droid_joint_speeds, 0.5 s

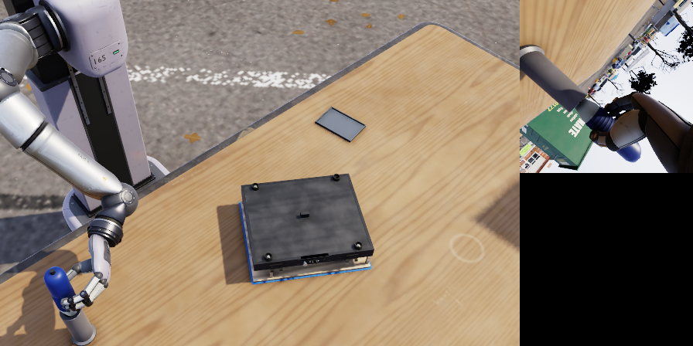R joints 115 32 27 89 -146 -83 50, 590 -380 915, -4 -99 -15, 100 -5 1, 30, tips 13 20 104, 17 63 106, 3 63 105, -10 63 103. Torso joints 696. Base. Camera 1145 -424 1788, -48 43 -77, 66 75 1

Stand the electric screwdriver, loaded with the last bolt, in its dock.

[0.00, 0.00, 0.00, 0.00, 0.00, 0.00, 0.00, 0.54, 0.000, -0.041, 0.010, 0.001, 0.030, 0.004, 0.000, 0.016, 0.001, -0.001, 0.013, 0.001, 0.000, 0.000, 0.000, 0.000]
